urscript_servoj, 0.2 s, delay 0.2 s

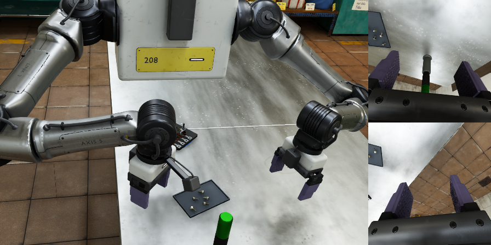R joints 69 33 -74 119 77 -104 34, 420 -106 273, -3 -4 -100, 75 -66 0, 64. L joints 31 53 -38 130 67 -101 -14, 385 248 228, 5 -14 -99, 95 31 0, 94. Torso joints 400. Base. Camera 992 -200 867, -79 21 -58, 20 98 9
servoj([1.1966, 0.5748, -1.2885, 2.0770, 1.3524, -1.8188, 0.5882]) # right
rq_move(82) # right
servoj([0.5431, 0.9181, -0.6562, 2.2757, 1.1707, -1.7637, -0.2433]) # left
rq_move(0) # left
set_torso([0.400])
set_base([0.000, 0.000, 0.0000])

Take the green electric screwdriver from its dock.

servoj([1.3610, 0.3493, -1.4634, 1.8154, 1.5246, -1.7552, 0.8868]) # right
servoj([0.5403, 0.9192, -0.6559, 2.2754, 1.1695, -1.7607, -0.2449]) # left
set_torso([0.401])
